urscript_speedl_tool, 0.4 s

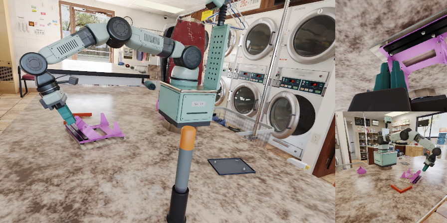R -343 266 659, 41 89 18, -38 -2 93, 6. Camera 371, 3 28 96, 99 -10 0

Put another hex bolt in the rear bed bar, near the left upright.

speedl(in_tool([0.027, 0.013, 0.093, 0.03, 0.00, -0.01]), a=5)
rq_move(255)
